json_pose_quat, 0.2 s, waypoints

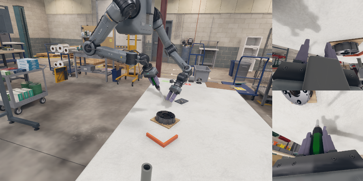R 217 -91 237, 35 40 -85, -93 26 -26, 28. L 298 60 71, -31 -47 -83, 73 -67 11, 44. Base. Camera 525 -1080 549, -40 85 -34, 90 43 4
{"right": {"position": [0.217, -0.091, 0.237], "rotation": [0.271, -0.606, 0.746, 0.045], "gripper": 0.028}, "left": {"position": [0.298, 0.060, 0.071], "rotation": [0.162, 0.882, 0.370, -0.242], "gripper": 0.044}, "base": [0.000, 0.000, 0.000]}

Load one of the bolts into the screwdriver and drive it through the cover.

{"right": {"position": [0.232, -0.097, 0.249], "rotation": [0.249, -0.550, 0.796, 0.049], "gripper": 0.000}, "left": {"position": [0.317, 0.094, 0.076], "rotation": [0.151, 0.913, 0.334, -0.177]}}
